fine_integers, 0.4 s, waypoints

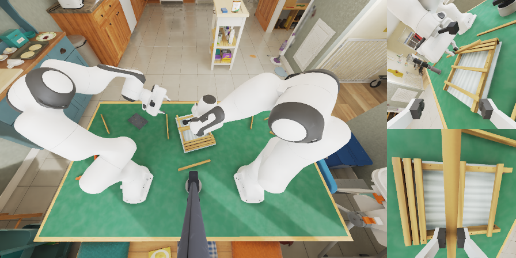R 377 -22 902, 8 21 -98, 95 29 14, 15. L 485 189 968, -31 -89 -33, -54 45 -71, 80. Head 0 60. Camera -93 0 1656, 50 0 -87, 0 -100 0
37680,-2175,90206,-18056,-24755,-3305,1487,48514,18866,96755,4177,-21278,13326,7955,-12,10479

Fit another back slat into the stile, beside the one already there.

33802,-4217,85190,-19047,-25341,133,1149,46212,21629,93725,3890,-25108,9601,7955,-23,10488
